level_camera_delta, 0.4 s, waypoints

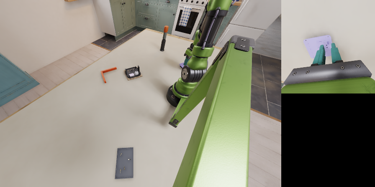R 374 470 637, 2 100 6, -92 4 -39, 22. Camera 1297, 0 81 59, 100 0 0

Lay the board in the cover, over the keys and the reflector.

R502532500500500500501
